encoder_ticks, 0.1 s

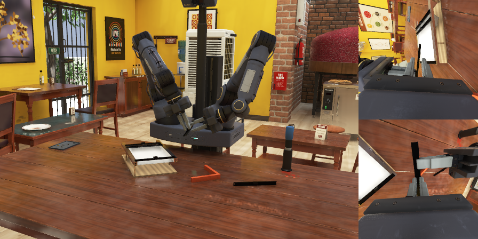R joints -27 46 9 88 2 50 19, 425 129 206, -13 42 -90, -24 87 44, 7. L joints 32 24 9 127 58 52 -59, 377 135 196, 24 -88 -42, -12 40 -91, 18. Torso joints 507. Base. Camera 1742 725 535, -88 -42 -20, -44 90 2
1737,2572,2156,3045,2065,2612,2263,7,2417,2320,2145,3494,2709,2644,1380,18,507,0,0,2048

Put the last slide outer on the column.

1738,2571,2156,3048,2065,2611,2263,0,2432,2296,2128,3482,2667,2681,1397,18,507,0,0,2048
